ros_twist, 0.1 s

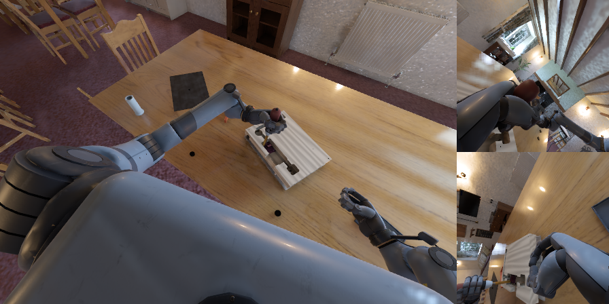R 361 -285 122, 36 93 1, 77 -29 -57, 0, tips 18 39 107, 24 50 109, 6 43 72, -13 41 64. L 450 -35 217, -76 -64 5, -65 76 -3, 0, tips 38 -59 104, 24 -37 71, 6 -36 70, -12 -32 64. Base. Head 21 62. Camera 110 23 647, 44 17 -88, 36 -93 0

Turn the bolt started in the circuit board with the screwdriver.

right_twist: {linear: {x: 0.000, y: 0.000, z: 0.000}, angular: {x: 0.00, y: 0.00, z: 0.00}}
right_gripper: {position: 0.000}
right_thumb: {thumb_x: 0.000, thumb_y: 0.000, thumb_z: 0.000}
right_index: {index_x: 0.000, index_y: 0.000, index_z: 0.000}
right_middle: {middle_x: 0.000, middle_y: 0.000, middle_z: 0.000}
right_ring: {ring_x: 0.000, ring_y: 0.000, ring_z: 0.000}
left_twist: {linear: {x: -0.012, y: -0.017, z: -0.012}, angular: {x: 0.00, y: 0.00, z: 0.00}}
left_gripper: {position: 0.000}
left_thumb: {thumb_x: 0.000, thumb_y: 0.000, thumb_z: 0.000}
left_index: {index_x: 0.000, index_y: 0.000, index_z: 0.000}
left_middle: {middle_x: 0.000, middle_y: 0.010, middle_z: 0.000}
left_ring: {ring_x: 0.000, ring_y: 0.000, ring_z: 0.000}
cmd_vel: {linear: {x: 0.000, y: 0.000}, angular: {z: 0.00}}
head: {pan: 0.00, tilt: 0.00}
